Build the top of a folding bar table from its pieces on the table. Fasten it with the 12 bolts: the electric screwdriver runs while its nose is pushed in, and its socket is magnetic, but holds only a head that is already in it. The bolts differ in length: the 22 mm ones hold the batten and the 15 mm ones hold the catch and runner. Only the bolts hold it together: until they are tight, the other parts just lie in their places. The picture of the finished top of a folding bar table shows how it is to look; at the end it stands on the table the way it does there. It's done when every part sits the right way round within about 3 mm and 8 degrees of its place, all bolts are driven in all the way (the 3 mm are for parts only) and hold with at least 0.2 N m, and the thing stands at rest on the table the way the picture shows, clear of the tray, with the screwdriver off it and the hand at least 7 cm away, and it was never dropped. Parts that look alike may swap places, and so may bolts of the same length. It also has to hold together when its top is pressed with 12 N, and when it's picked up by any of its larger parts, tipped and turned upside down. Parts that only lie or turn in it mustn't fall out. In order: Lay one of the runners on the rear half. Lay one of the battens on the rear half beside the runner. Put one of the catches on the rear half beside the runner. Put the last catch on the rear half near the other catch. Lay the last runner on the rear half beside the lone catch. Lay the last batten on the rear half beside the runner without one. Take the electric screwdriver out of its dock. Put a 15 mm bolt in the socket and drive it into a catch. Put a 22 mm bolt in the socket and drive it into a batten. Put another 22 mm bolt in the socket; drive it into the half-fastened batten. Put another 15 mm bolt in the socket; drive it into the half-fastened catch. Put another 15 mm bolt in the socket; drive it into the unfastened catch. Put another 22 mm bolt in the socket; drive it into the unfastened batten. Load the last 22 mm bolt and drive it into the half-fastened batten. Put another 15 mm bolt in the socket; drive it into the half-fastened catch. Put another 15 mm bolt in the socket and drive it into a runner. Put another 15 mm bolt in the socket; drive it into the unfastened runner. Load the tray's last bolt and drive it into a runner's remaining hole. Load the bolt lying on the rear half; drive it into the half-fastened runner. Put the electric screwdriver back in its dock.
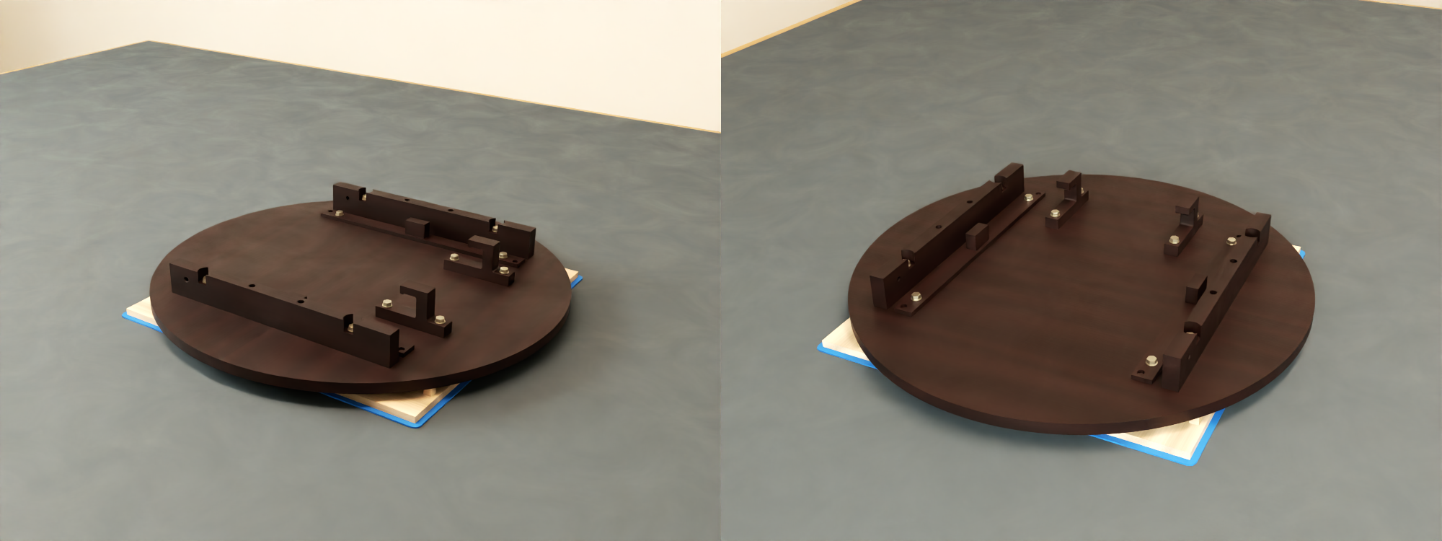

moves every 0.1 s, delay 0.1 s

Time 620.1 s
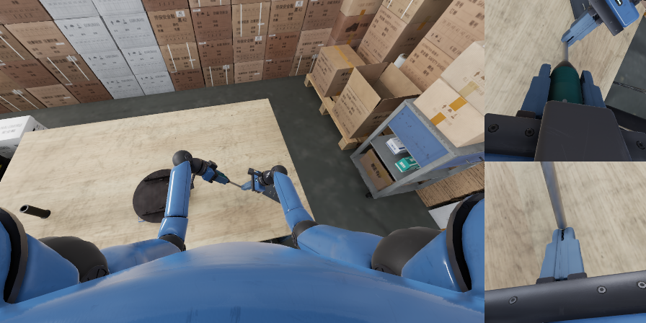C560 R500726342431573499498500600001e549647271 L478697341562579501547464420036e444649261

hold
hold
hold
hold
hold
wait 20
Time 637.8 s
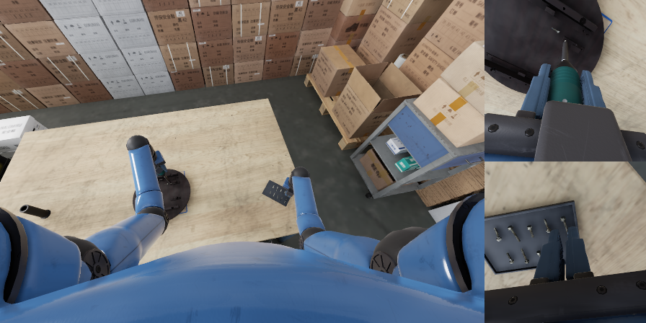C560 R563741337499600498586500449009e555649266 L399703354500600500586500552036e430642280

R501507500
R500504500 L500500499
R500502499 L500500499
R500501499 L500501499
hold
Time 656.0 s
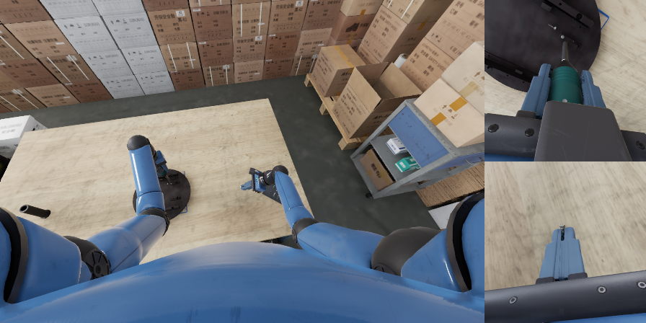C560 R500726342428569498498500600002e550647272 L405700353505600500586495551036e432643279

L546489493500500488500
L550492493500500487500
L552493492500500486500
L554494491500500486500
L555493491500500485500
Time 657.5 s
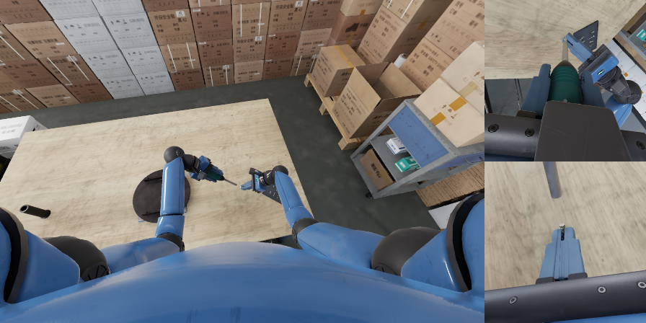C560 R500726342428569498498500600002e550647273 L472691342562579501567447551036e443649262

hold
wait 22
L501499499501500500500
L503502498503502500500
L506505498504505500500
L508507498504505500500
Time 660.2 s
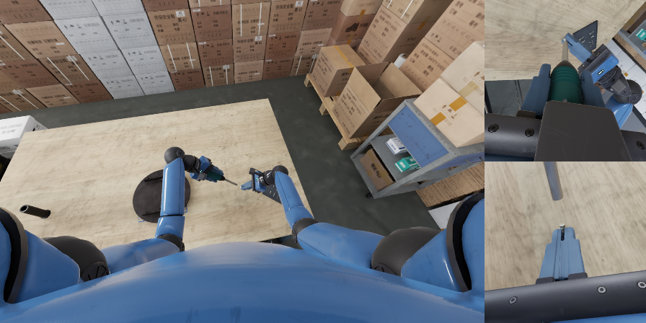C560 R500726342428569498498500600002e550647272 L473692341562579501569445548036e444649261

L508507499504505500500
L506507499504505500500
L505505500504505500500
R500499500 L503504500504506500500
L502502500504506500500
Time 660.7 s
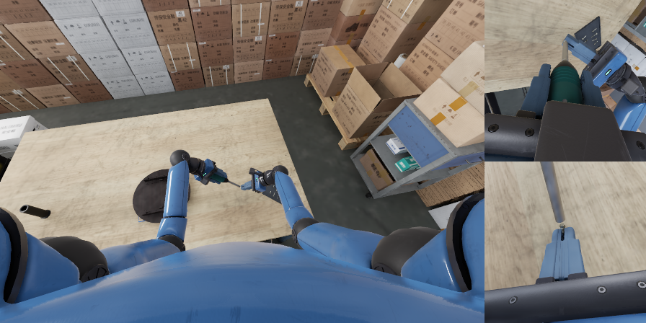C560 R500726342428569498498500600002e550647272 L477696341562579501573443538036e444649261

L502501500504505500500
L502500500505506500500
L502500499509510500500
L501500499512515500500
L501500500513518500500
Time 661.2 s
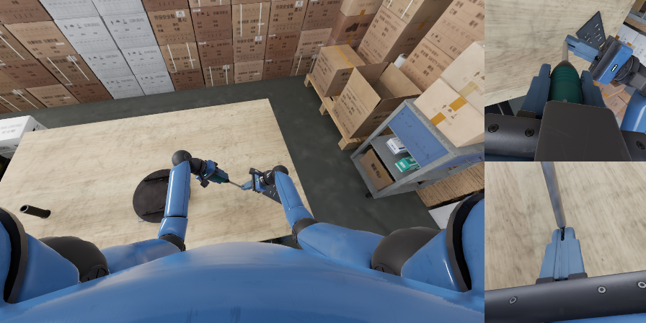C560 R500726342428570498498500600002e550647272 L478697341561579502578439517036e444649261

L501500500514518500500
L501499499514518500500
L501499499514518500500
L501499499514518500500
L501500499514517499500
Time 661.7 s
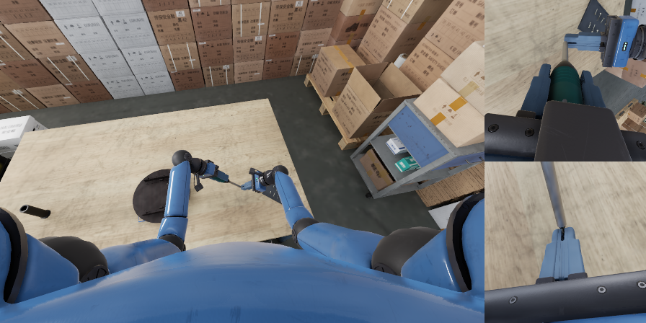C560 R500726342428570498498500600002e550647272 L478697341561579501577440479036e444649261

L501500499514517499500
L501499499514518500500
L501499500514518500500
L501500500513518500500
L501500499513517500500
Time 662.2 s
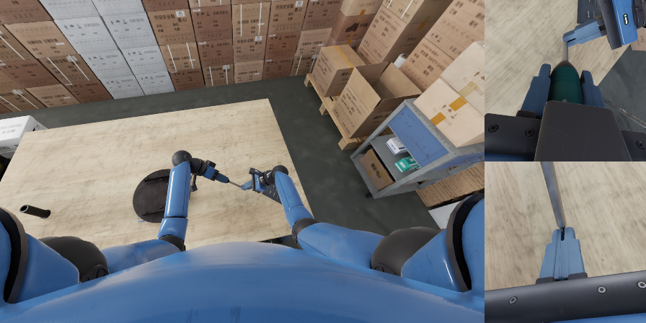C560 R500726342428570498498500600002e550647273 L478697341561579502564452440036e444649261

L501499499513516500500
L501499499508510500500
L501500499
hold
hold
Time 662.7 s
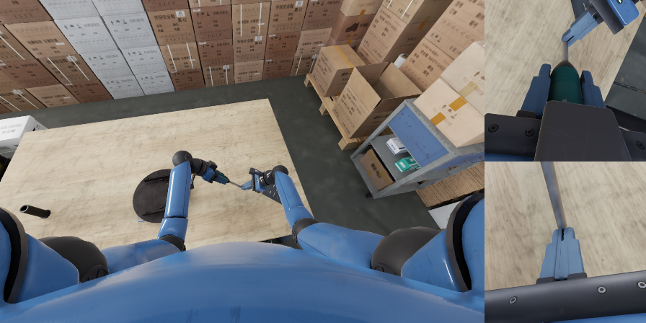C560 R500726342428570498498500600001e550647272 L478697341561579502548464420036e444649261

L501499500
hold
R500499500500501500500
hold
hold
hold
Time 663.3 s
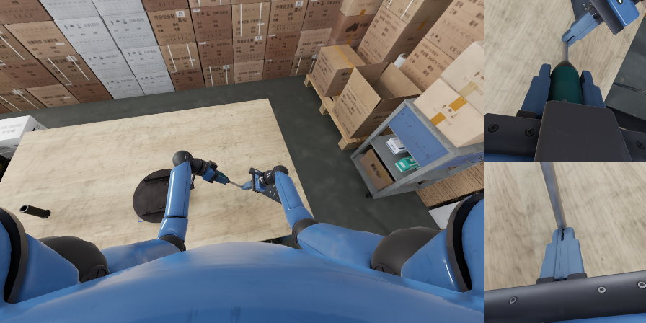C560 R500726342428570499498500600001e550647272 L478697341561579502548464420036e444649261

hold
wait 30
R499500499500500500514
R499500499500500500513
L501498500500501499500
R500500500
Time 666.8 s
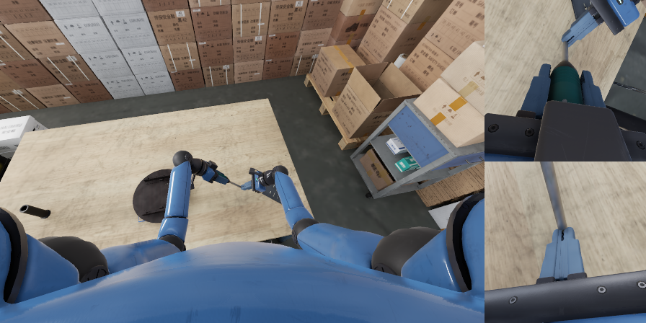C560 R500726342428570499498500600002e550647272 L478697341561579501548464420036e444649261

L499498500
L497496500
L495492500
L491489500
R501500499501497499500 L485488501500497501500
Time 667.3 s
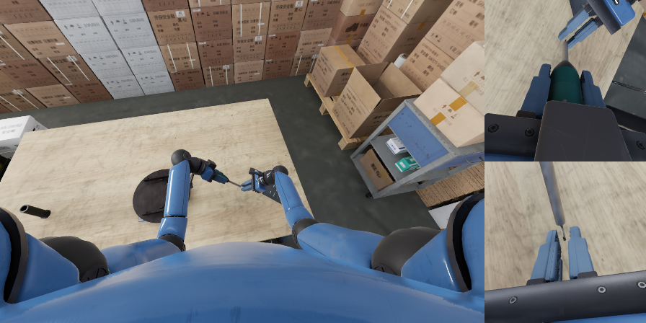C560 R500726342428570499498501600014e550647272 L477695341562579501547464420036e444649261

R503500498501493499500 L477488502500494503500
R507501496500486498520 L468491505499490505500
R511502493501478495500 L459496508499485506500
R515502492502470494500 L453499510499482508500
R520503490503463493500 L451500511498481509500
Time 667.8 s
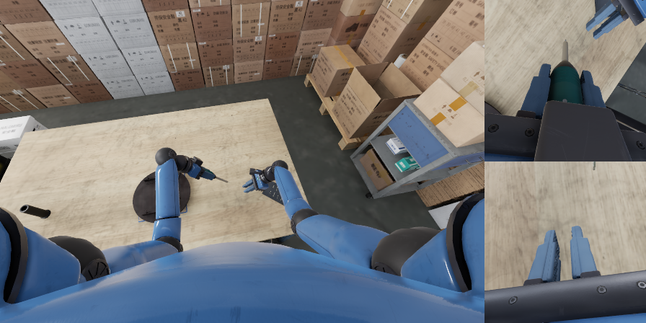C560 R503727340435573482472499596025e549645279 L460691344554583511565468431036e442649260

R524503490504459493500 L450500512497481509500
R525503491505457493500 L448500512496480508500
R525503492506457494500 L446501511495479508500
R523503493507459495500 L446501511495478509500
R523503494507460496500 L447501509495479509500
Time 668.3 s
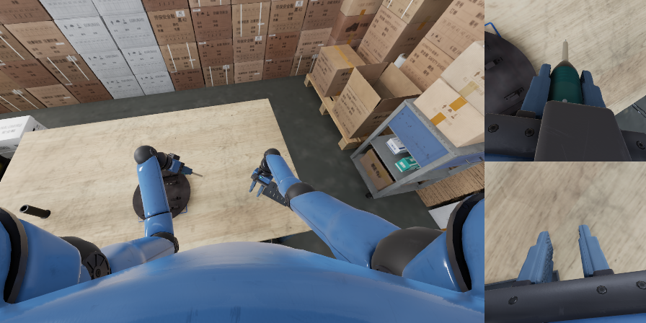C560 R518729334476584451410499543034e544635297 L429692351531593522592477467036e438648264

R524503495508458497500 L449500508494480507500
R525504496509457499500 L450500508494480506500
R525504496509457500500 L449500509493479507500
R523503497508458501500 L449500509492479506500
R521503498507460502500 L451500508492480505500
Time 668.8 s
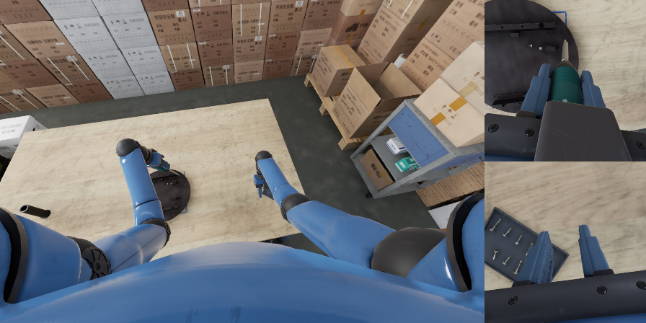C560 R531731333514591462407499464034e542641286 L401693356512598517599487507036e430644275

R520503499507460504500 L451499507492481505500
R520503499506459505500 L450499507492480504500
R520503498506458506500 L452499507492480503500
R519503498505457507500 L457501506492482503500
R518503498503458507500 L466503505494486502500
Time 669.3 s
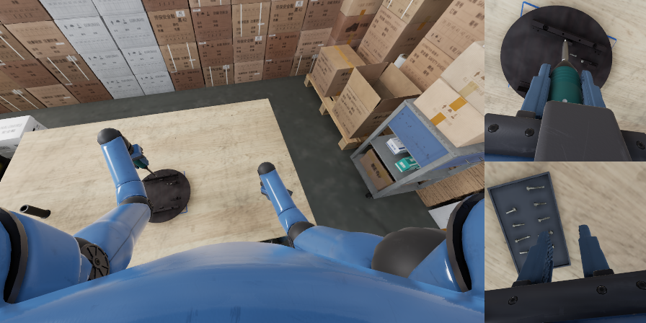C560 R540732332523596486452499412034e546647270 L377694359502600505591496540036e420636287

R516503498502460508500 L478504504497491501500
R516503498501460508500 L488504502498495501500
R516503497500459508500 L496503501
R517502496498457508500 L500502501
R517502495497457507500
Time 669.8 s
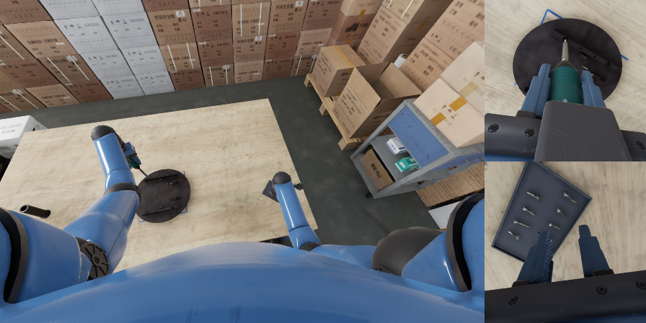C560 R550734331510599503536499407034e552650253 L368697361500600500586500551036e412628295

R515503495496460506500
R513503495496465505500
R511501496497472504500
R508501497497481503500
R505500498498489501500
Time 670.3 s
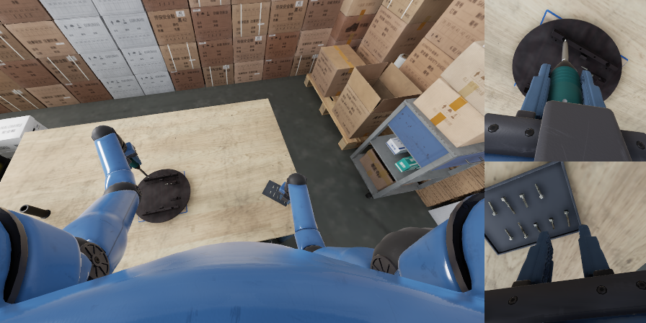C560 R557735329499600500580500441034e553650253 L368697361500600500586500551036e412628295

R502500499499495500500
R500500499500499500500
hold
hold
hold
hold
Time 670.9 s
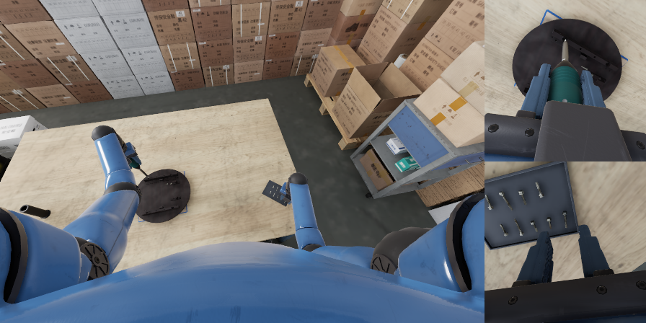C560 R557735328499600499584500446034e553650254 L368697361500600500586500551036e412628295

hold
hold
hold
hold
hold
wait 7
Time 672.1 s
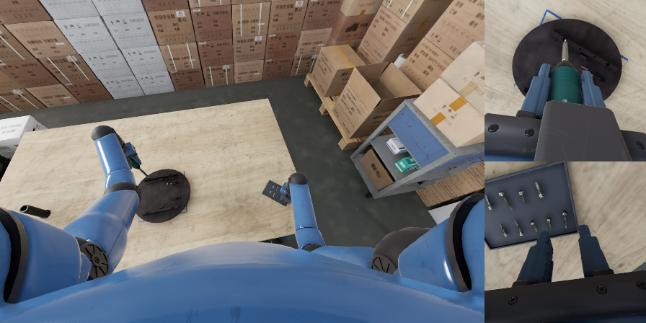C560 R557735328499600499584500446034e553650254 L368697361500600500586500551036e412628295

hold
hold
hold
hold
hold
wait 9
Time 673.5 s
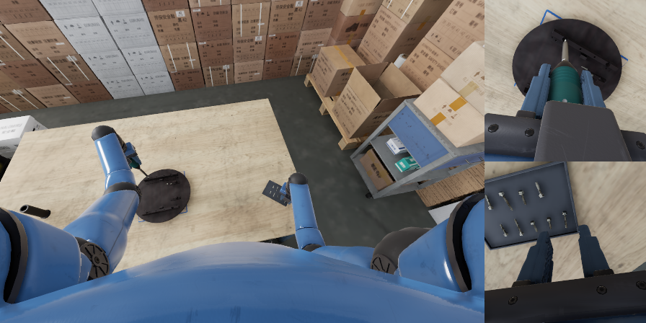C560 R557735328499600499584500446034e553650254 L368697361500600500586500551036e412628295

hold
hold
hold
hold
hold
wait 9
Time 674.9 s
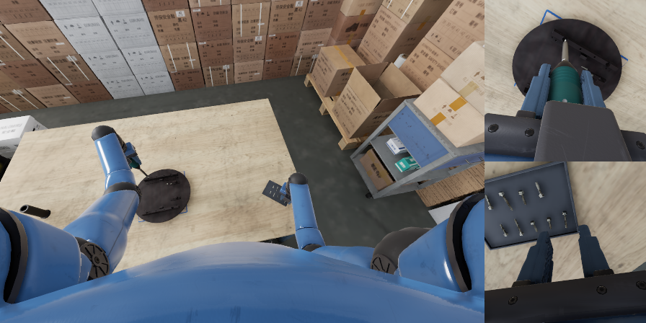C560 R557735328499600499584500446034e553650254 L368697361500600500586500551036e412628295

R501500500500500500475
L500500499
R500502499 L501501498
R500505499 L501503498
R500507500500499500500 L500503498
R500509501 L500503499
R500512501 L500502500
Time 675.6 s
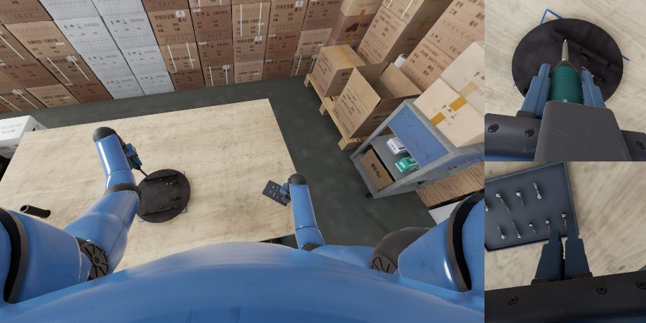C560 R557738328499600498585500447008e553650255 L368699361500600500586500551036e412629295

R500511500500499500500 L501501500
R500509499 L500501500
R501506499
R501504500 L500500499
R500502500 L500500499
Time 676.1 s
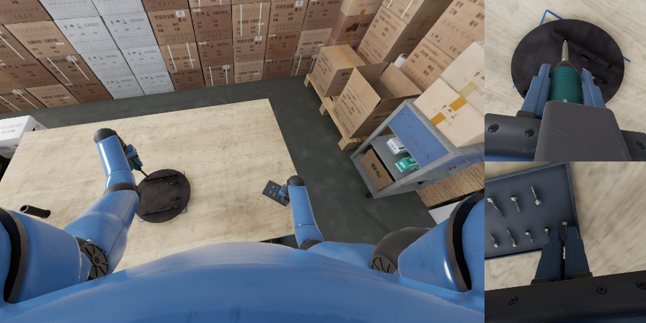C560 R557743328499600498585500448008e553650257 L368700361500600500586500551036e412628295

L500501499
L500500500
hold
hold
hold
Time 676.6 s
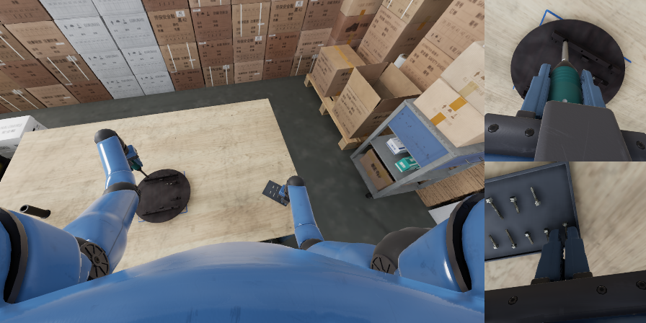C560 R557744329499600498585500448008e553650258 L368701360500600500586500551036e412628295

hold
hold
hold
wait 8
R501501500 L501500500
R501503500 L501503500
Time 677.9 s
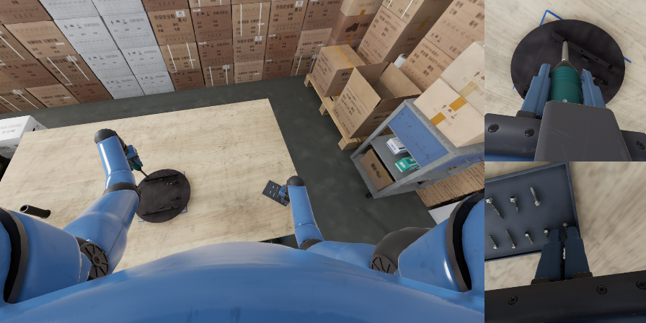C560 R557744329499600498585500448008e553650258 L368701361500600500586500551036e412628295

R500503500 L500503500
R500503499 L500503499
R500502499 L500502499
R501502499 L500502499
L500501500
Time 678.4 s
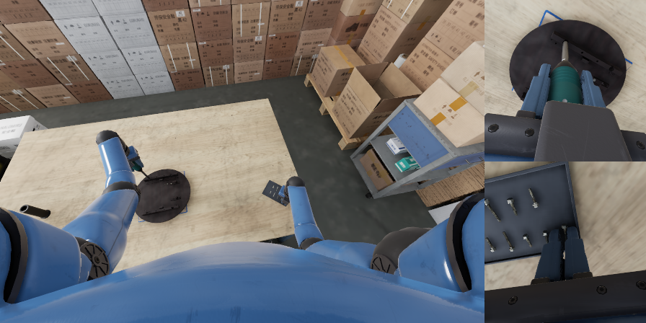C560 R557745328499600498585500448008e553650258 L368704360500600500586500551036e411628296

R500501500500500500492 L500500500
L501500499
L501501499
hold
hold
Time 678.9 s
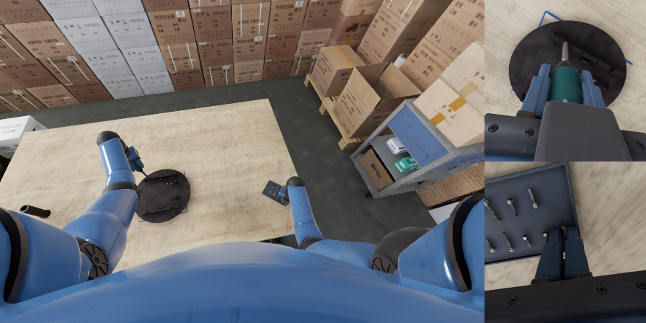C560 R557745329499600498585500448002e553650259 L368704361500600501586499551036e411628296

hold
hold
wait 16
L500500500
L500498500
hold
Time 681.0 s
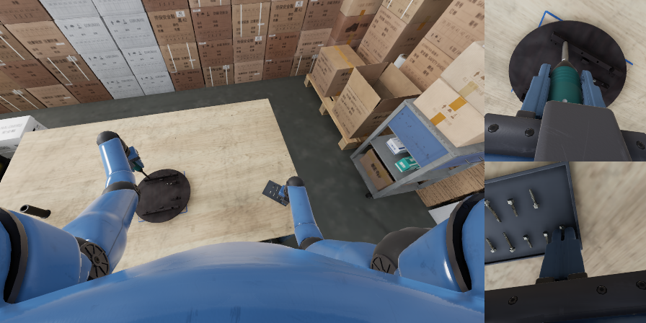C560 R557745329499600498585500448002e553650259 L368704361500600501586499551036e411628296

L500498500
hold
L500499500
L500500500
hold
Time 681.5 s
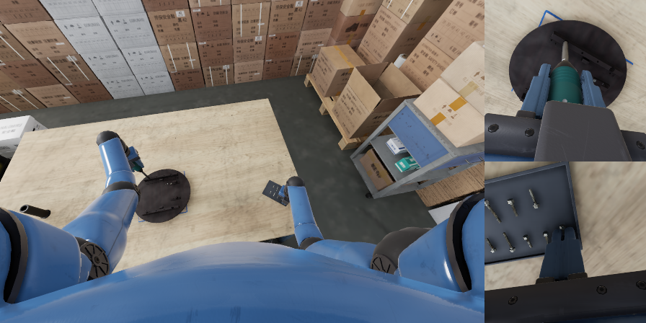C560 R557745329499600498585500448002e553650259 L368704361500600501586500551036e411628296

L501501499
hold
hold
hold
hold
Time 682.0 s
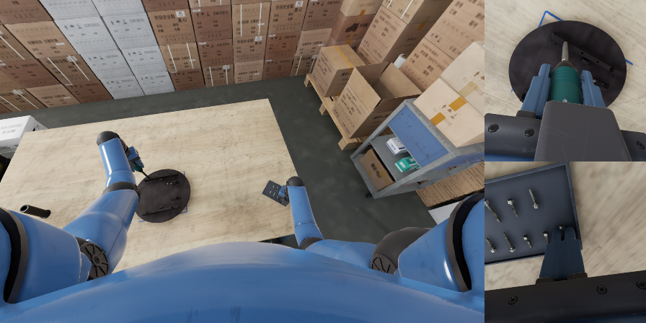C560 R557745329499600498585500448002e553650259 L368704361500600501586500551036e411628296

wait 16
R500500499
R501497499 L500502500
R501493500 L500504500
R500487501500501500500 L500505500
R498482500500503500500 L500505499
R496481501501509499500 L500505499
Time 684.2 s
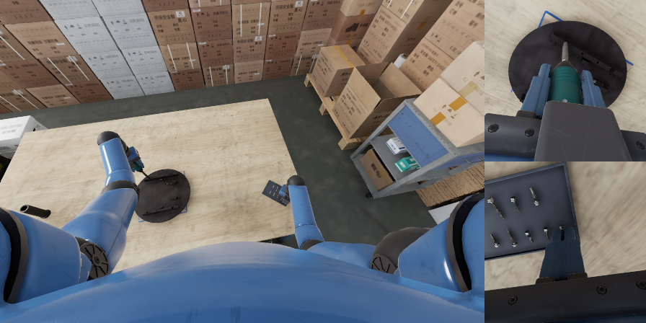C560 R557740329499600499584500446002e553650256 L368705361500600500586500551036e411627297

R493484502502516497500 L500506499
R489489504503524496500
R487494505504531495500
R486496505504535494500
R485497505504537494500
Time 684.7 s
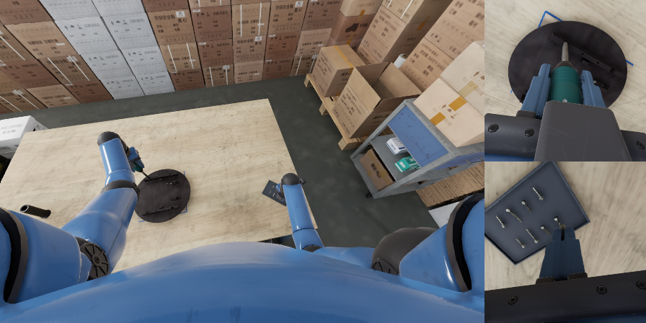C560 R552735330506600503555499416002e552650253 L368705361500600501586500551036e410627297

R485498505503538494500
R485498504501538493500
R485497504500538493500 L500505499
R485497502499537493500
R484496502498537493500
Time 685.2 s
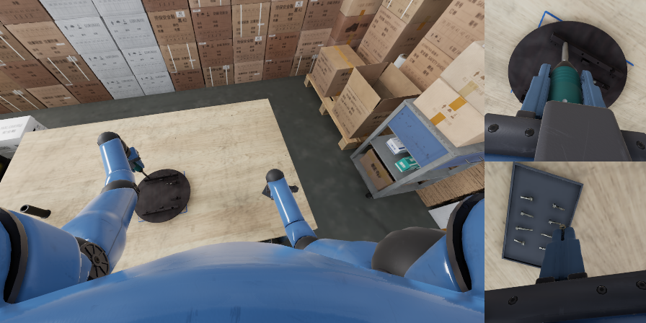C560 R544733332520598497486499401002e550650260 L368705361500600501586499551036e410627297

R483496502497538493500
R483497501496538494500
R483497500495538494500
R483497501495536495500 L500505500
R482497501495535496500
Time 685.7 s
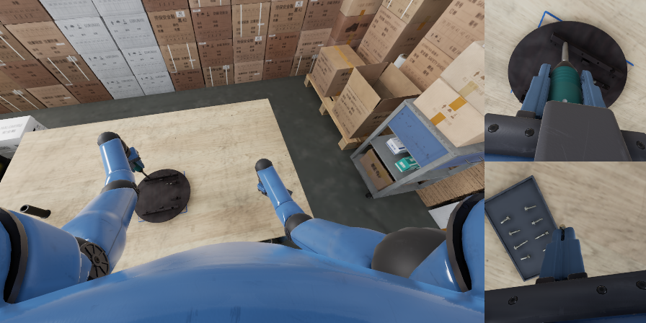C560 R535732333522594474424499434002e544646276 L368706361500600501586499551036e410627297

R481497501494535497500
R480496502493537498500
R480496503492538499500 L500505499
R479496503492538500500
R478496503493537501500
